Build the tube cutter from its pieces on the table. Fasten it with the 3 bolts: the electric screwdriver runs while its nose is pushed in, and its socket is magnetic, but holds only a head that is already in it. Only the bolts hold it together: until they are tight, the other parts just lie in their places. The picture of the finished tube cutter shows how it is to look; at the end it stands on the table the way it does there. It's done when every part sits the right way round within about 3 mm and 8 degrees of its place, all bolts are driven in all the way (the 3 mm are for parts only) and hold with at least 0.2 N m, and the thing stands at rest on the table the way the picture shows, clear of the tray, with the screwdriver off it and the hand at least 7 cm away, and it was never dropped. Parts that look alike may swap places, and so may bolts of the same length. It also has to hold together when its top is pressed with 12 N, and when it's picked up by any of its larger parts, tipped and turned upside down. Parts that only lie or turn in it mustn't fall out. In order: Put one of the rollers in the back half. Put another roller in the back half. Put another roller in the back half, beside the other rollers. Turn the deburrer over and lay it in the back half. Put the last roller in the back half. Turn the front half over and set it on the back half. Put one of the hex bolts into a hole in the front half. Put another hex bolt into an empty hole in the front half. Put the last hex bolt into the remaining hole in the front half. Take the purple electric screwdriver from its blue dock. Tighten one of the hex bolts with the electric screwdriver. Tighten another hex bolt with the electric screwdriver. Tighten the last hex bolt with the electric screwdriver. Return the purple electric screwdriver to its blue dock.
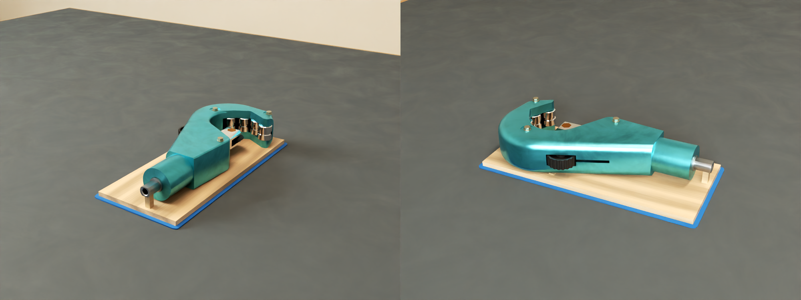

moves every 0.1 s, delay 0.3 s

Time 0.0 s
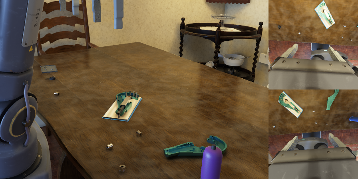C521 R483538459499600499553500415110e458487385 L446539526500600498552499415110e371488504

R499499499 L499499499
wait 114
B500507500
B500519500
B500534500
B500546500
B500555500
B500560500
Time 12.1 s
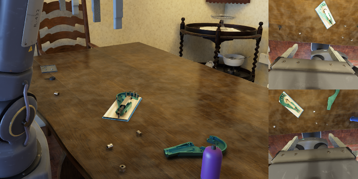C521 R481538463499600500553500415110e455487391 L444539529499600499552499415110e367488510

B500563501
B500561501
B500554500
R500500498 B500544500
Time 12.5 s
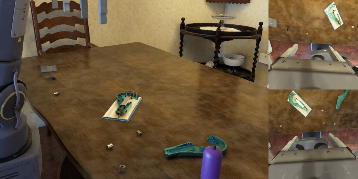C521 R468538483499600499553500415110e442487412 L431539550500600498552499415110e354488531

B500531500
B500517500
hold
L501499497
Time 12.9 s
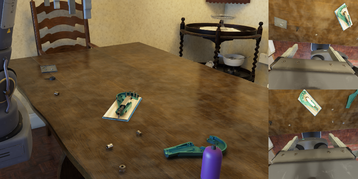C521 R457538502499600499553500415110e432487428 L420539568500600498552498415110e344488547

hold
hold
hold
hold
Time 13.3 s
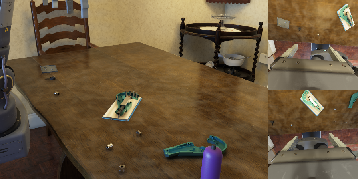C521 R456538503499600499553500415110e431487429 L419539570500600498552499415110e344488548

hold
hold
hold
hold
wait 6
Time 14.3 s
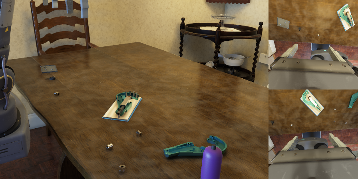C521 R456538503499600499553500415110e431487429 L419539570500600498552499415110e344488548

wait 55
R499500499500500500460
R500501498501497501460
R503505497503492502460
R510514492507485504460
R517524487509479505460
R525531482512475505460
R529534480513473505467
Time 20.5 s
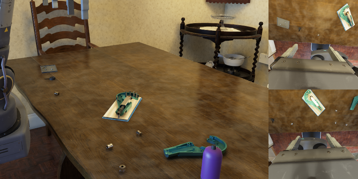C521 R458540502496600503562505422077e431487427 L419539570500600498552499415110e344488548

R530535479513474504500
R531539479514475503500
R530539479514476502500
R530540478515476501500
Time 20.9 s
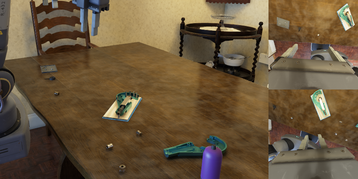C521 R467552495486598516583520447030e431488422 L419539570500600498552499415110e344488548

R530540478515477499500
R529538479516478499500
R528538481516478498500
R527538482517479497500
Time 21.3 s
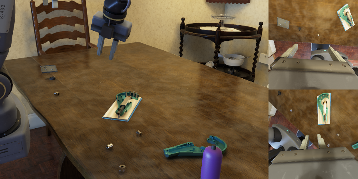C521 R482571485475592530595530487030e438491422 L419539570500600498552499415110e344488548

R526540481517480496500
R525542480517480496500
R526545481517481496500
R525545483517482495500
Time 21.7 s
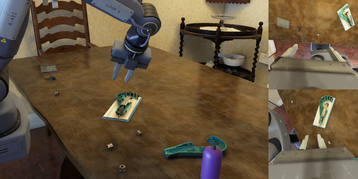C521 R493587477467584542594526522030e453498422 L419539570500600498552499415110e344488548

R522545486517484495500
R517542488516486495500
R511536492512489496500
R506530495508493497500
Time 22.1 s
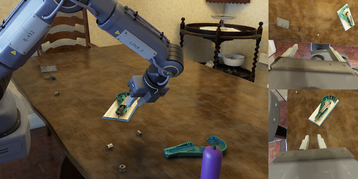C521 R503604470460576551587513548030e466510420 L419539570500600498552499415110e343488548

R502522499504496498500
R499515500
R499506501
hold
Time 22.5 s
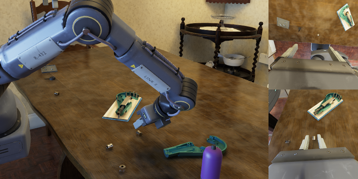C521 R507620467455569557579500561030e478528416 L419539570500600498552499415110e343488548

hold
hold
hold
hold
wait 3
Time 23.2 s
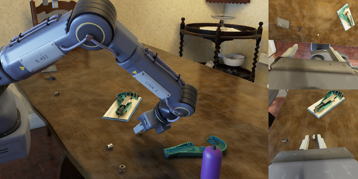C521 R507622467456570557579500562030e479529416 L419539570500600498552499415110e343488548

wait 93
R499500500
R498502500501498499500
R498502501501497499500
R498502502500497500500
R498502503500497500500
R498503503500497500500
R498503502500497500500
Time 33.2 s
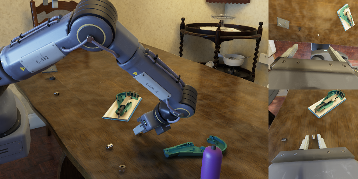C521 R507623467455569556577499564030e479530416 L419539570500600498552499415110e343488548

R498504500
R499505500
R499505500
R499504500
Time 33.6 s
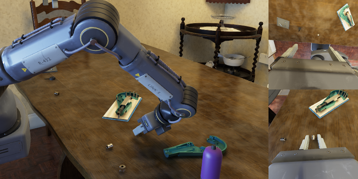C521 R506625468452569554574499567030e481532417 L419539570500600498552499415110e343488548

R499504500
R499505500
R499505500
R499499500
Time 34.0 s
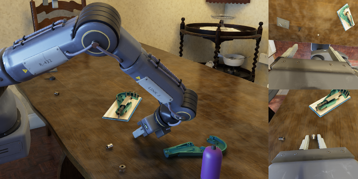C521 R506626468452569554574500567030e481533417 L419539570500600498552499415110e343488548

hold
hold
hold
hold
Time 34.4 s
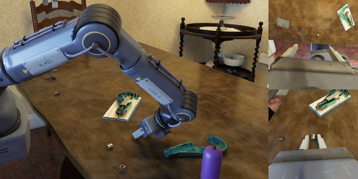C521 R506627468452569554574500567030e482534417 L419539570500600498552499415110e343488548

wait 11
R500499499
R500499498500500500470
hold
hold
R499499500
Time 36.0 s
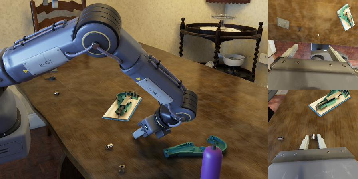C521 R507627468452569554574499567030e482533417 L419539570500600498552499415110e343488548

hold
hold
hold
hold
hold
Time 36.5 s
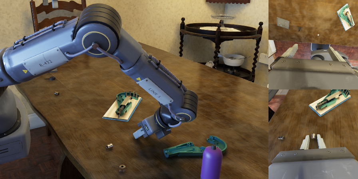C521 R507627468452569554574500567016e482533417 L419539570500600498552499415110e343488548

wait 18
L499500500500500500460
R499494500 L499501500501497501460
R500487500500501500500 L498502499501494502460
R500479503496506503500 L498507497503487504460
R499473507491514508500 L499515496505481506460
R498473514487521513500 L500524494507475508460
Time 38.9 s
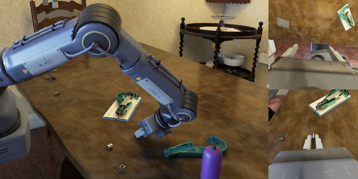C521 R507626468452569554575500567014e481532417 L419540570499600499555500416101e344488548

R498476519485525516500 L500531492508470509465
R498481524484528518500 L501537491510467508500
R498484526484529519500 L501539491512467508500
R499487527484528519500 L501539490514468507500
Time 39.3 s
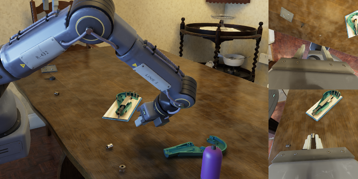C521 R506616472455570555586518547014e477523421 L419547568488599505576512436044e349488549

R500488527485528518500 L502540489515469506500
R499489529485529519500 L503542488516469506500
R498490529486529518500 L503541489517470505500
R498491530486529519500 L502543489518470504500
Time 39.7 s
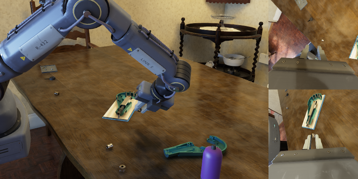C521 R506610482458571556589545509014e475519426 L419561565474596512593528474030e358488550

R498492530486530520500 L501545489520470503500
R499494530487530520500 L501546490521471503500
R498493530488529519500 L501546490522473502500
R498493531488529519500 L501548490523474502500
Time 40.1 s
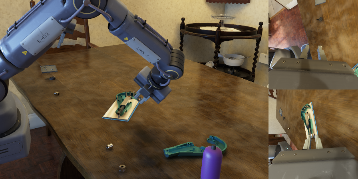C521 R507606494463572558568564464014e473515434 L420579560459589521590536524030e375491549

R497495530488529520500e493496525 L502548490523475501500
R498497529489530520500 L502544493520479500500
R498497530490531521500 L501541494518483500500
R499498529490530520500 L499533496514488500500
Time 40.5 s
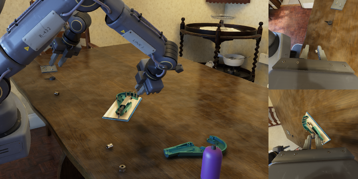C521 R507603509468573560520567429014e470512445 L421601555443577529567522571030e403501540

R498500530490530521500 L498527497510492500500e524522480
R498502529491529521500 L499518500505496499500e515514482
R497503527492530521500 L500512500
R498505525492530520500 L500506500e505504495
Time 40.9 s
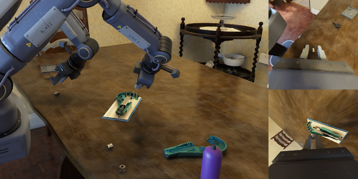C521 R507603521472573563468554422014e467512455 L421617553436569533549503587030e417513532

R498507525492530521500
R499511523493528520500
R500513520495526518500
R499517513496521515500
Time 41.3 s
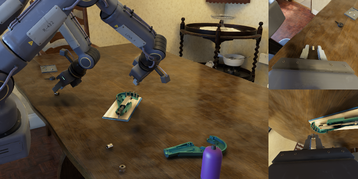C521 R507605532478573565424529441014e466514464 L422622553435568534547501588030e419515529

R499519507497515511500
R498516503498509506500
R498512500
R498507499
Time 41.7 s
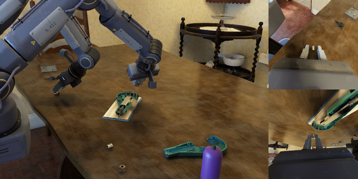C521 R507612539482572567405504470014e466518470 L422622553435568534547501588030e419515529

hold
hold
hold
hold
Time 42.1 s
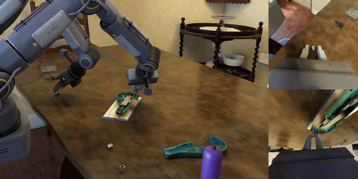C521 R506616540483573567403500475014e467520470 L422622553435568534547501588030e419515529

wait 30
R499500499
R498502498
R498504499
R499505500
R498506500
R498505500
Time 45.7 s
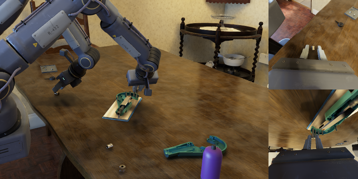C521 R506617539483573567403501475014e467520470 L422622553435568534547501588030e419515529

R498504500
R498505500
R498505500
R498506501
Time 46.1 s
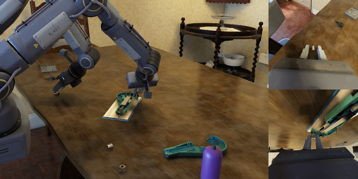C521 R506619539483573567403501475014e468521470 L422622553435568534547501588030e419515529

R498505501500499501500
R498504500
R498502500
hold
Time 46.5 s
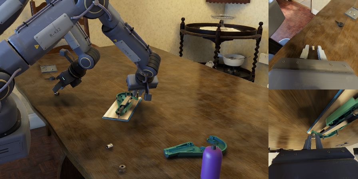C521 R506622539483573567403501475014e469522471 L422622553435568534547501588030e419515529

hold
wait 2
R498501500500500500515
R498501500500500500507
hold
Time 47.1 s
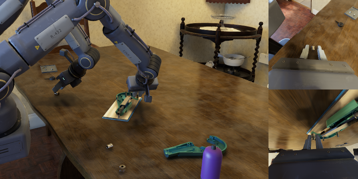C521 R506622539482572567403500474014e470523471 L422622553435568534547501588030e419515529

hold
hold
hold
hold
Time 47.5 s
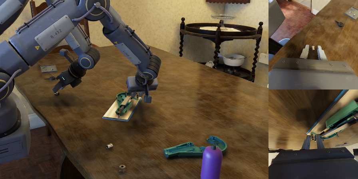C521 R506623539482572567403500474021e470524471 L422622553435568534547501588030e419515529

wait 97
L499502500e502502496
L499504500500501500500
L499505500e504504490
L498505500500501499500
L499505500e504504490
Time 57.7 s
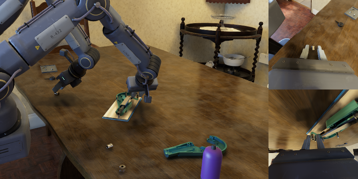C521 R506623539482572567403500474021e470524471 L421622553436568534547501588030e420516528

L499505500
R499500500 L499505499e505506490
L499505500500500500500
L499504500
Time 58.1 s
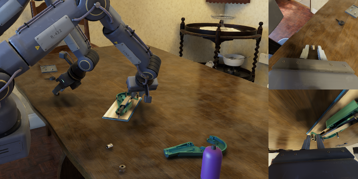C521 R506623539482572567403500474021e470524471 L421624553436569535548500588030e421516525

L499504500
L499505499
R499499500 L499505499
L499499500
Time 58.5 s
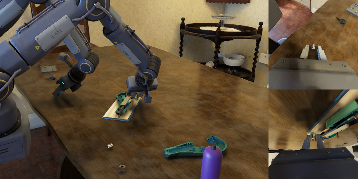C521 R506623539482572567403500474021e470524471 L421627553436569535548500588030e422519522

hold
hold
hold
hold
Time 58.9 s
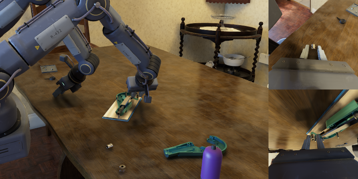C521 R506623539482572567403500474021e470524471 L421627553436568535548500588030e423519522

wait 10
L500500500
L501500499500500500469
hold
L500499500
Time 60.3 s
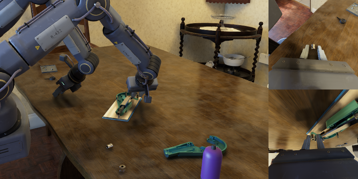C521 R506623539482572567403500474021e470524471 L421627553436569535548500588030e422519522

hold
hold
hold
hold
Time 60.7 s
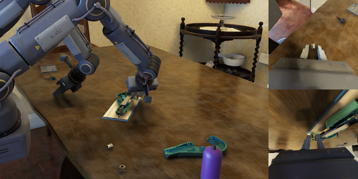C521 R506623539482572567403500474021e470524471 L422627553436569535548500588026e423519522

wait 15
R499495500 L499495500
R499488500500500500509 L499489500
R498478496497501502500 L503481499499500495500
R496471491493503505500 L510474497498499489500
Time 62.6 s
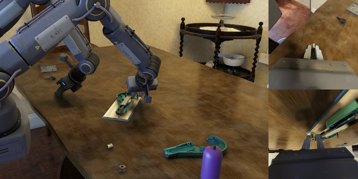C521 R506623539482572567403500474021e470524471 L422627553436569535548500588014e423519522

R493468479486506509500 L523471495497497480500
R490471464479508513500 L538472493496496472500
R489479453476510515500 L548478493494495469500e470474502
R488485447474511515500 L555482493493495468500
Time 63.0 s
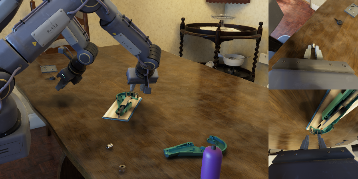C521 R505614537481576562403494477030e466519471 L425618552444576533547497588014e417512522

R488491445474512514500 L557486493493495468500e482487501
R487494445473512512500 L557488492492494468500
R487497444473512511500 L558491492491494468500e493495504
R486498443473511510500 L559494494490494468500
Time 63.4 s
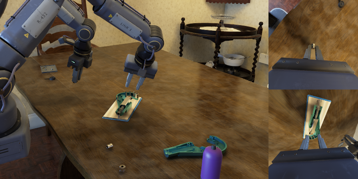C521 R500605515470589535406467502030e456509472 L449609549485597521535486593014e402499524

R486500442473511509500 L561497493489495467500
R485502443473511507500 L560499492487495467500
R485505444472511506500 L553504492487495468500
R486507443471511505500e499515520 L545510494488495471500
